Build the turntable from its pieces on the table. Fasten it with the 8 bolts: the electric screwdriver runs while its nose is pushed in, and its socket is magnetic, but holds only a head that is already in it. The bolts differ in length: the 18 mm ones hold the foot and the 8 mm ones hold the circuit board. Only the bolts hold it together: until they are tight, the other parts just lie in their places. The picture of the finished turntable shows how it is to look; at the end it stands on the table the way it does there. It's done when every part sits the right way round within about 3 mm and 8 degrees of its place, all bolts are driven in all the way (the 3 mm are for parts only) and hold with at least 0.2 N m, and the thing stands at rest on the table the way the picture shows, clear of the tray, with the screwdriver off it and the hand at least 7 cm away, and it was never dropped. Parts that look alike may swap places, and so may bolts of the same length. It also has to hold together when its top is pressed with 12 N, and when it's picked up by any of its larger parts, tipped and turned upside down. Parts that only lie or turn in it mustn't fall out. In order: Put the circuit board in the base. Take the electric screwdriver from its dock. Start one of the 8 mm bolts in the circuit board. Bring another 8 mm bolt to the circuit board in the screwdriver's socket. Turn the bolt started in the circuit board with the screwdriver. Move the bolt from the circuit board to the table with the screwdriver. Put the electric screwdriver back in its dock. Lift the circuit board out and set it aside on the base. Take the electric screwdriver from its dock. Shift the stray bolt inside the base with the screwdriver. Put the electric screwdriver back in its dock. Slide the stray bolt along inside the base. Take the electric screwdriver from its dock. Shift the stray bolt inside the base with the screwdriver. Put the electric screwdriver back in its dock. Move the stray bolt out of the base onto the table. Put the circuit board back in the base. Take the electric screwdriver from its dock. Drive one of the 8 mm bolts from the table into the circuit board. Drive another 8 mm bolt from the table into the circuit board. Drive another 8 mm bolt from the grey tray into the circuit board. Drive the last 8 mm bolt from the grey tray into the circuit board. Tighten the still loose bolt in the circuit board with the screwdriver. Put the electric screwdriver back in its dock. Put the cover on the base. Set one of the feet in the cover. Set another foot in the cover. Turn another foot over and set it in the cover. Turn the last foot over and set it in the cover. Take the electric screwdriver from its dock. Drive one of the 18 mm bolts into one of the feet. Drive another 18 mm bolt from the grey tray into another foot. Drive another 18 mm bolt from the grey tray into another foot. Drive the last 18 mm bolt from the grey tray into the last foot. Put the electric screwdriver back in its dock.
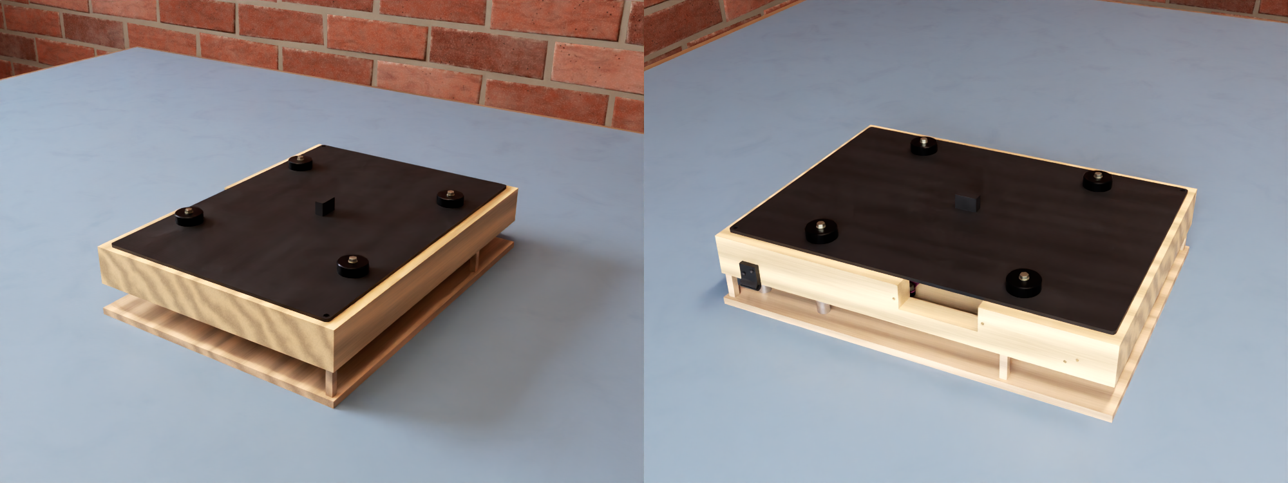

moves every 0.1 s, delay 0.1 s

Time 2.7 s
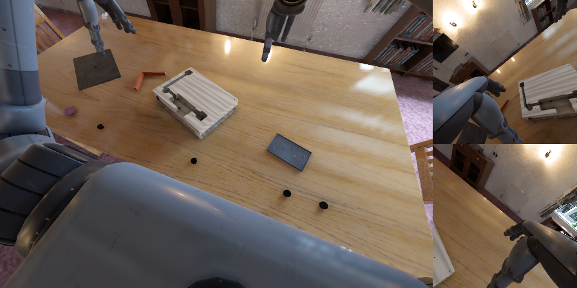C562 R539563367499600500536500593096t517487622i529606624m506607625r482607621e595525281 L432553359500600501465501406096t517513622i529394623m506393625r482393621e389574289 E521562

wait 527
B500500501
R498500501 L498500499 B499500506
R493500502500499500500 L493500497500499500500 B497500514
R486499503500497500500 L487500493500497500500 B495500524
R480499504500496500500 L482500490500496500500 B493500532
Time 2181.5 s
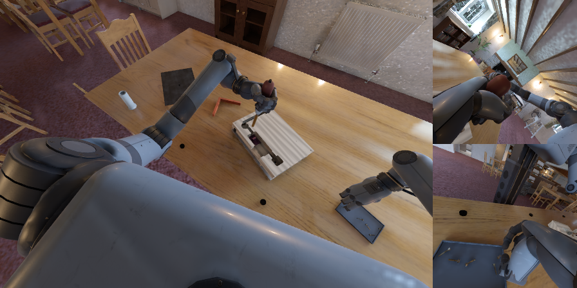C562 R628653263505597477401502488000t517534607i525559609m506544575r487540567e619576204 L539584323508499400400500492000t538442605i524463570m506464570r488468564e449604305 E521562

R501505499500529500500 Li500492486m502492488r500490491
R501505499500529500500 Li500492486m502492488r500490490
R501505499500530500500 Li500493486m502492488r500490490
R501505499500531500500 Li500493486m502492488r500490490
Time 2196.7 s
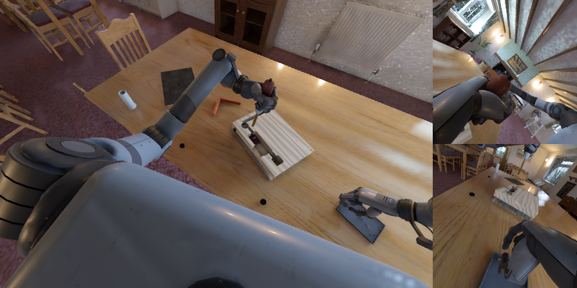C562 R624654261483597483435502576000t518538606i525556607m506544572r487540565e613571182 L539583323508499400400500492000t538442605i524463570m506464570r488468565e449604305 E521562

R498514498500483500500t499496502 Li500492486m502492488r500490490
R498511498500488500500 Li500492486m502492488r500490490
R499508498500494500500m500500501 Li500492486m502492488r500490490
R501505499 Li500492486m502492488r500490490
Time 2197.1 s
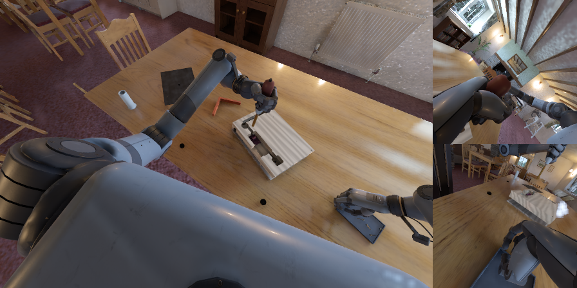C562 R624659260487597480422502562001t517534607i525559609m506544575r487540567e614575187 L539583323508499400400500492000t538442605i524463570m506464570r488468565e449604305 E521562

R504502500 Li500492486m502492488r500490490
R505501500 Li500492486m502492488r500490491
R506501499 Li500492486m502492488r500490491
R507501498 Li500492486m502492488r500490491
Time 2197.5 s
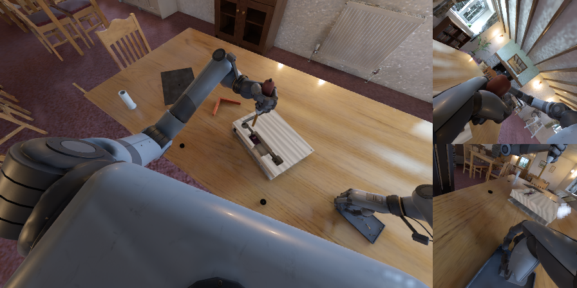C562 R626660260487597480422502562001t517534608i525559609m506544575r487540567e614576188 L539583323508499400400500492000t538442605i524463570m506464570r488468565e449604305 E521562

R507502499 Li500492486m502492488r500490490
R506501500 Li500492486m502492488r500490490
R505499499 Li500492486m502492488r500490490
R503495500500499500500 Li500492486m502492488r500490490
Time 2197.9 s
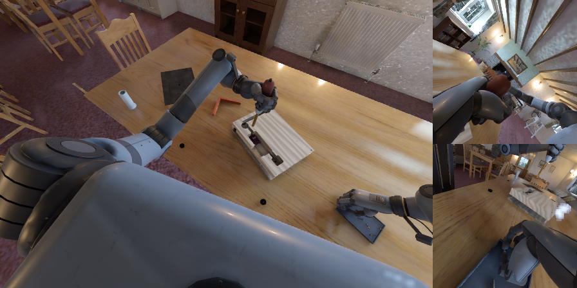C562 R629661260487597480422502562001t517534608i525559609m506544575r487540567e614576189 L539583323508499400400500492000t538442605i524463570m506464570r488468565e449604305 E521562

R502490503500497501500 Li500492486m502492488r500490490
R502486505501494503500 Li500492486m502492488r500490491
R502483506502492504500 Li500492486m502492488r500490491
R503484507501492504500 Li500492486m502492488r500490491
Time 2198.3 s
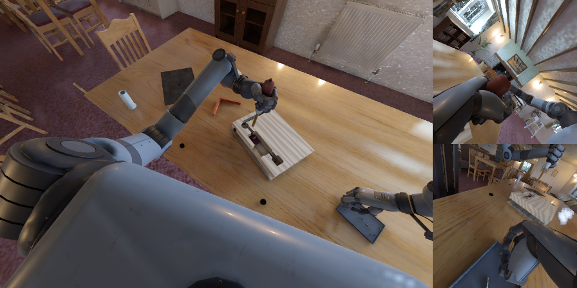C562 R630655262485597481417498556001t517534608i525559609m506544575r487540567e616575192 L539583323508499400400500492000t538442605i524463570m506464570r488468565e449604305 E521562

R502488506501494503500 Li500492486m502492488r500490490
R502493503501497502500 Li500492486m502492488r500490490
R501497501 Li500492486m502492488r500490490
Li500492486m502492488r500490490
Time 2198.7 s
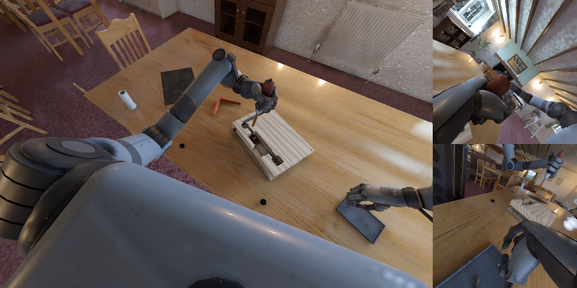C562 R631651264483597481414495551001t517534608i525559609m506544575r487540567e617575195 L539583323508499400400500492000t538442605i524463570m506464570r488468564e449604305 E521562

Li500492486m502492488r500490490
Li500492486m502492488r500490491
Li500492486m502492488r500490491
Li500492486m502492488r500490491
Li500492486m502492488r500490490
Li500492486m502492488r500490490
Li500492486m502492488r500490490
Li500492486m502492488r500490490
Li500492486m502492488r500490490
Li500492486m502492488r500490491
Li500492486m502492488r500490491
Li500492486m502492488r500490491
Li500492486m502492488r500490490
Li500492486m502492488r500490490
Li500492486m502492488r500490490
Li500492486m502492488r500490490
Li500492486m502492488r500490490
Li500492486m502492488r500490490
Li500492486m502492488r500490491
Li500492486m502492488r500490491
Li500492486m502492488r500490491
Li500492486m502492488r500490490
Li500492486m502492488r500490490
Li500492486m502492488r500490490
Li500492486m502492488r500490490
Li500492486m502492488r500490490
Li500492486m502492488r500490491
Li500492486m502492488r500490491
Li500492486m502492488r500490491
Li500492486m502492488r500490490
Li500492486m502492488r500490490
Li500492486m502492488r500490490
Li500492486m502492488r500490490
Li500492486m502492488r500490490
Li500492486m502492488r500490491
Li500492486m502492488r500490491
Li500492486m502492488r500490491
Li500492486m502492488r500490490
Li500492486m502492488r500490490
Li500492486m502492488r500490490
Li500492486m502492488r500490490
Li500492486m502492488r500490490
Li500492486m502492488r500490491
Li500492486m502492488r500490491
Li500492486m502492488r500490491
Li500492486m502492488r500490490
Li500492486m502492488r500490490
Li500492486m502492488r500490490
Li500492486m502492488r500490490
Li500492486m502492488r500490490
Li500492486m502492488r500490491
Li500492486m502492487r500490491
Li500492486m502492487r500490491
Li500492486m502492487r500490490
Li500492486m502492488r500490490
Li500492486m502492488r500490490
Li500492486m502492488r500490491
Li500492486m502492488r500490491
Li500492486m502492488r500490491
Li500492486m502492488r500490491
Li500492486m502492488r500490490
Li500492486m502492488r500490490
Li500492486m502492488r500490490
Li500492486m502492488r500490491
R499500500500499500500 Li500492486m502492488r500490491
R499500499500497500500 Li500492486m502492488r500490491
R499499499500494500500 Li500492486m502492488r500490491
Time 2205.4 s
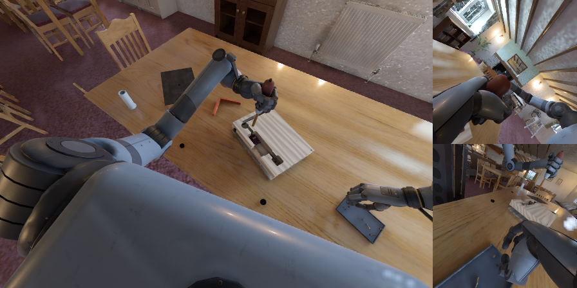C562 R630652264483597481413495550001t517534608i525559609m506544575r487540567e617576195 L539583323508499400400500492000t538442605i524463570m506464570r488468565e449604305 E521562

R498499499500489499500 Li500492486m502492488r500490491
R497499500500482499500e504499514 Li500492486m502492488r500490490
R496499500500477500500 Li500492486m502492488r500490490
R496500500500474500500 Li500492486m502492488r500490490
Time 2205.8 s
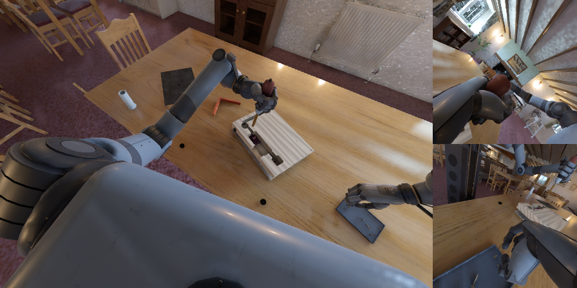C562 R630652264488597478405495530001t517534608i525559609m506544575r487540567e618576200 L539584323508499400400500492000t538442605i524463570m506464570r488468564e449604305 E521562

R495500499499472499500 Li500492486m502492488r500490491
R496499499500472499500 Li500492486m502492488r500490491
R495499498500472499500e505497513 Li500492486m502492488r500490491
R494499498500472499500e507490512 Li500492486m502492488r500490491
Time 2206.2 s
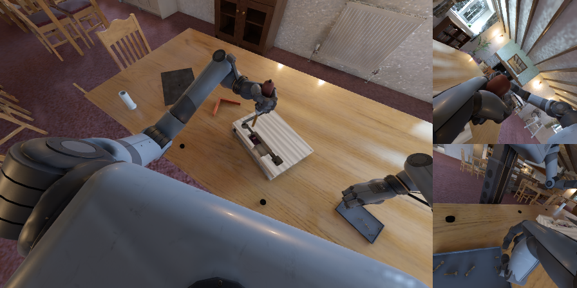C562 R628652263499597475401496488001t517534608i525559609m506544575r487540567e619577207 L539584323508499400400500492000t538442605i524463570m506464570r488468565e449604305 E521562

R495499498500474499500 Li500492486m502492488r500490491
R496500499500477500500e505490509 Li500492486m502492488r500490490
R497500498500482500500 Li500492486m502492488r500490490
R499499499500488499500 Li500492486m502492488r500490490
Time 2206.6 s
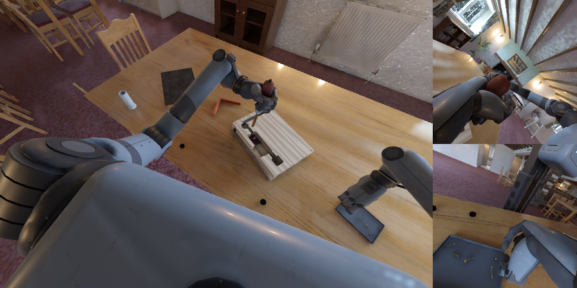C562 R627652262509597477412497452001t517534608i525559609m506544575r487540567e622572210 L539584323508499400400500492000t538442605i524463570m506464570r488468564e449604305 E521562

R499500499500494500500 Li500492486m502492488r500490491
Li500492486m502492488r500490491
Li500492486m502492488r500490491
Li500492486m502492488r500490491
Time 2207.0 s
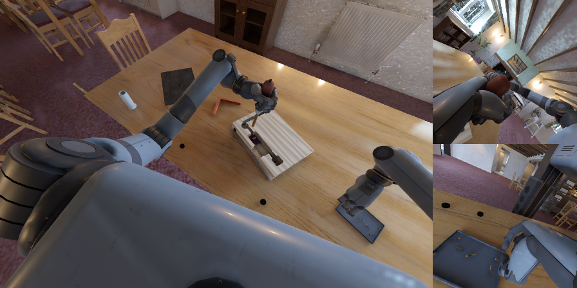C562 R627652262511597478417497445001t517534608i525559609m506544575r487540567e622573211 L539584323508499400400500492000t538442605i524463570m506464570r488468564e449604305 E521562

Li500492486m502492488r500490491
Li500492486m502492488r500490490
Li500492486m502492488r500490490
Li500492486m502492488r501490490
Li500492486m502492488r500490491
Li500492486m502492489r500490491
Li500492486m502492489r500490491
Li500492486m502492489r500490491
Li500492486m502492488r501490490
Li500492486m502492488r501490490
Li500492486m502492488r501490490
Li500492486m502492488r501490490
Li500492486m502492488r501490491
Li500492486m502492488r501490491
Li500492486m502492488r501490491
Li500492486m502492488r501490490
Li500492486m502492488r501490490
Li500492486m502492488r501490490
Li500492486m502492488r501490490
Li500492486m502492488r501490490
R500500500 Li500492486m502492488r501490491
R500503499500501500500 Li500492486m502492488r501490491
R500508499 Li500492486m502492488r501490491
R500513499500502500500 Li500492486m502492488r501490490
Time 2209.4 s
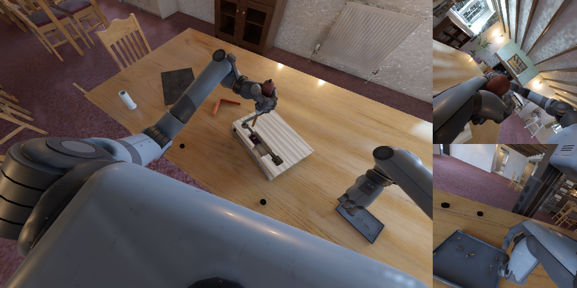C562 R627653262511597478416497446001t517534608i525559609m506544575r487540567e621573211 L539584323508499400400500492000t538442605i524463570m506464570r488468565e449604305 E521562

R500516500500503499500 Li500492486m502492488r501490490
R499515499500503499500 Li500492486m502492488r501490490
R499512499 Li500492486m502492488r501490490
R500509499 Li500492486m502492488r501490491
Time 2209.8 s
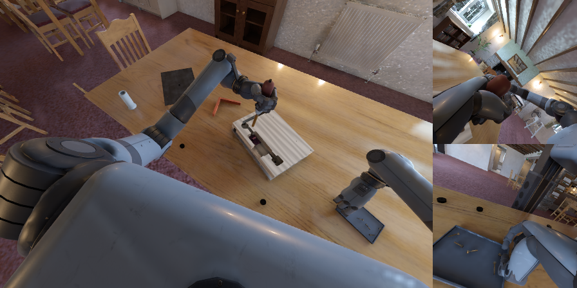C562 R627659262511597477414497449001t517534608i525559609m506544575r487540567e620577212 L539584323508499400400500492000t538442605i524463570m506464570r488468564e449604305 E521562

R501506499 Li500492486m502492488r501490491
R500503499 Li500492486m502492488r501490491
R500502500 Li500492486m502492488r501490490
Li500492486m502492488r501490490
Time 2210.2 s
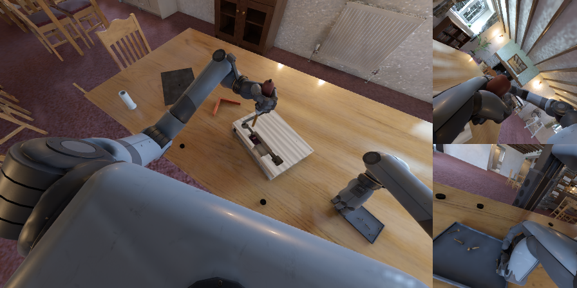C562 R627661262511597477414498449001t517534607i525559609m506544575r487540567e620578213 L539584323508499400400500492000t538442605i524463570m506464570r488468565e449604305 E521562

Li500492486m502492488r501490490
Li500492486m502492488r501490490
Li500492486m502492488r501490490
Li500492486m502492488r501490491
